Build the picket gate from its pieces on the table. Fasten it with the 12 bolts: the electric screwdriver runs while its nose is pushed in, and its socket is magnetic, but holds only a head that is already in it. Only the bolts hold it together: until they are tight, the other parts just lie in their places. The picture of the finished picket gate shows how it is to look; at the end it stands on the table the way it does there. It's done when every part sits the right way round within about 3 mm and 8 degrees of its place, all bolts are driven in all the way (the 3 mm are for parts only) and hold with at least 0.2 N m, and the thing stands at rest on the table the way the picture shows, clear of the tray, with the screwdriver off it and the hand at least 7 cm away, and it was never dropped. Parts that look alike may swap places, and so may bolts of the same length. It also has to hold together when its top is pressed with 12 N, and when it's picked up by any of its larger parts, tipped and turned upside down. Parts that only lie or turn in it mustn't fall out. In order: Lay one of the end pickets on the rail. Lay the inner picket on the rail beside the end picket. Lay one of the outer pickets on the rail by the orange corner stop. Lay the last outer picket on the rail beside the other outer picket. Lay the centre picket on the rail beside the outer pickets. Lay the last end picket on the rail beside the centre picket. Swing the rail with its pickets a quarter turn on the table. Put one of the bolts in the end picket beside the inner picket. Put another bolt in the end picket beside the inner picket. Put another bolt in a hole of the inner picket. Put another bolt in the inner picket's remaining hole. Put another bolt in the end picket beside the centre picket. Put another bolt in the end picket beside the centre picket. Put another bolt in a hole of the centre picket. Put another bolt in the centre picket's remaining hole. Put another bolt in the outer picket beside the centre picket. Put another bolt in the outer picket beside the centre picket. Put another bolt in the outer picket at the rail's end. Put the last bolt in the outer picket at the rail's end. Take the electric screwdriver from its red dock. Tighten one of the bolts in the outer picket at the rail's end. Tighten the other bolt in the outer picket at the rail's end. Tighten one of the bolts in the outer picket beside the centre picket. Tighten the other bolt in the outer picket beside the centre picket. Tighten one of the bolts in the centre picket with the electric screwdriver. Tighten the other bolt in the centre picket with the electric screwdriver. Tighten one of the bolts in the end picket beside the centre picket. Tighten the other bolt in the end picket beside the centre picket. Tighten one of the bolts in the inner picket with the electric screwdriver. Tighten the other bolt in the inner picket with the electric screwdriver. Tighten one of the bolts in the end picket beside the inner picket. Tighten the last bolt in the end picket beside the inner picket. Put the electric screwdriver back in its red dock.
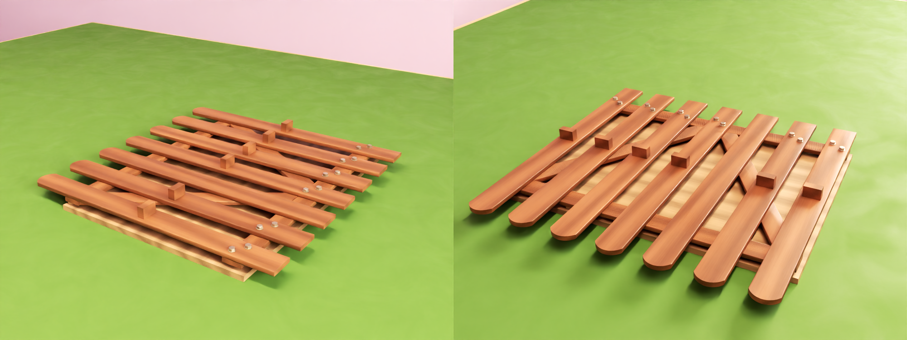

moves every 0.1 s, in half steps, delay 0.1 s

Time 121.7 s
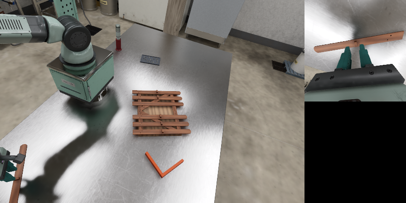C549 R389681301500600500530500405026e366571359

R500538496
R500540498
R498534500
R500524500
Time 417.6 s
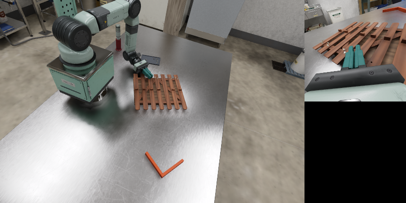C549 R522685462568520430428500430006e480592496

hold
R500502502
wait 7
R502502502
hold
hold
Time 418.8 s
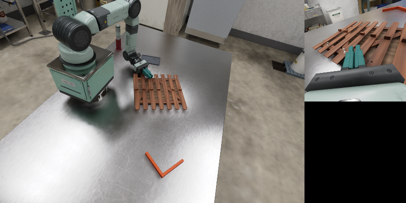C549 R522685463568520430428500431006e480592496

hold
R500502502
hold
hold
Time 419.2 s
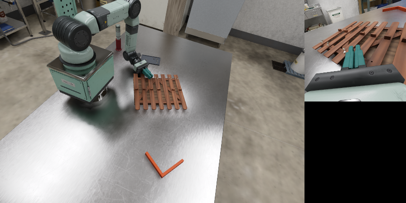C549 R522685463568520430428500431006e480592496

hold
hold
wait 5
Re457502528
hold
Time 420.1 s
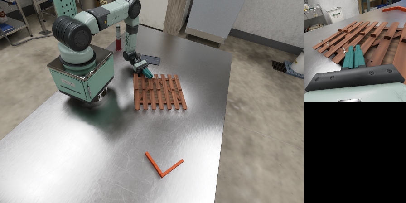C549 R522685463568520429428500431006e480593496

hold
hold
hold
hold
